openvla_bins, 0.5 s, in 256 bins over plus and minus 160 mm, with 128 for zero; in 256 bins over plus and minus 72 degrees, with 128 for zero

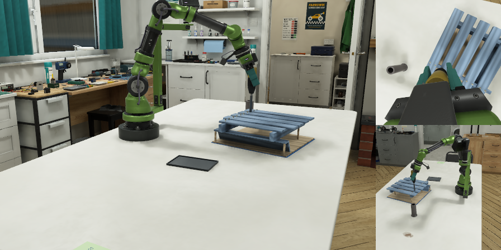R 281 -182 1599, 42 88 21, 0 23 -97, 41. Camera 430, 0 -97 -24

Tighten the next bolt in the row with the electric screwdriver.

127 128 128 128 128 128 54
